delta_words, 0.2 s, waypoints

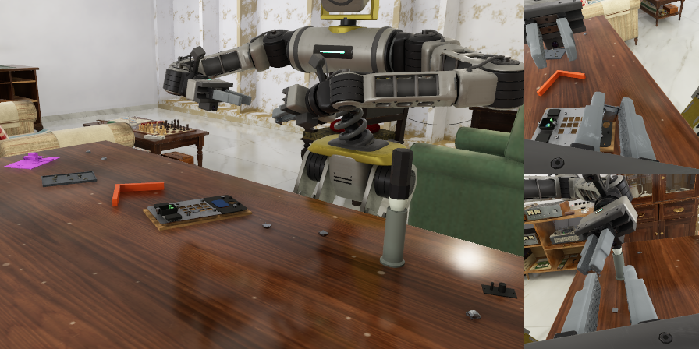R -45 150 1121, 80 13 -59, -59 -8 -81, 25. L 47 179 1096, -55 35 76, 83 35 44, 16. Base. Camera 1194, 0 28 96, 100 -2 0

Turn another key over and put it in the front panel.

R right 8 up 17 near 1 tipnear 1 cw 3 tipright 8 close 1 L left 12 up 34 near 11 tipaway 15 ccw 9 tipright 1 close 3
